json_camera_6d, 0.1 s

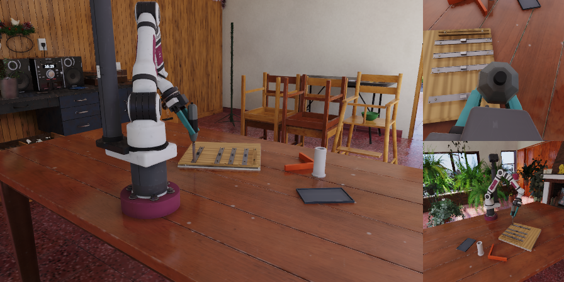R -66 -40 1277, 54 84 5, -32 26 -91, 34. Camera 457, -1 -96 -28
{"arm": {"position": [-0.066, -0.040, 1.277], "rotation": [0.779, -0.476, -0.409, -0.320, 0.260, -0.911], "gripper": 0.034}}

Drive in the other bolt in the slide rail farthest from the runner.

{"arm": {"position": [-0.066, -0.038, 1.278], "rotation": [0.780, -0.470, -0.412, -0.320, 0.266, -0.909], "gripper": 0.020}}
